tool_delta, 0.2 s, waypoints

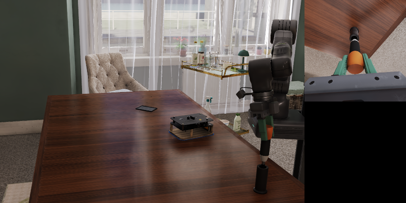R 397 429 1106, 16 97 -16, 69 0 72, 38. Base. Camera 1403, 0 27 96, 100 -1 0

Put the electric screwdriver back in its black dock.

R504501511500500500490 B500500500
